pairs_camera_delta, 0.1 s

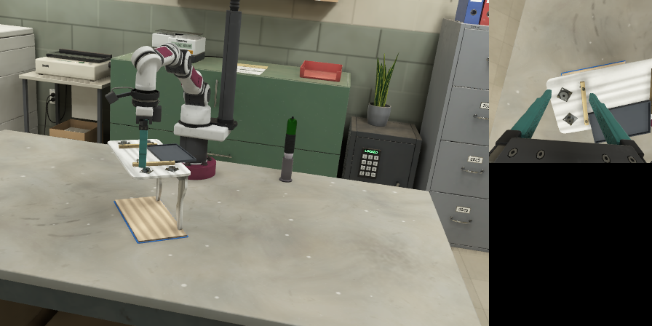R -259 -15 1365, -10 94 32, -16 -34 93, 76. Camera 669, 9 -94 -32

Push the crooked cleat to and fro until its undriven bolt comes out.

position x=+1 y=+0 z=+0 rotation rx=-2.5 ry=+26.4 rz=+8.9 grip=-16
